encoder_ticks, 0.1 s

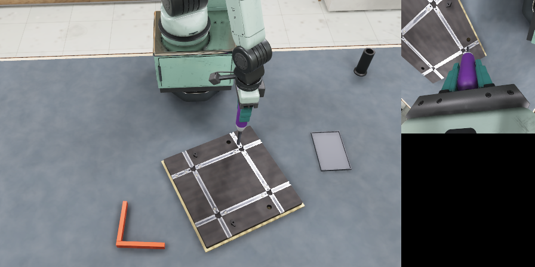R joints -22 25 8 135 -9 21 -55, 293 129 182, 0 0 -100, -100 -4 0, 34. Camera 1001 -31 1071, -58 3 -81, 5 100 0
1800,2333,2135,3583,1942,2283,1425,34

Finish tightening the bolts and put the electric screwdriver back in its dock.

1797,2337,2132,3586,1940,2273,1428,25
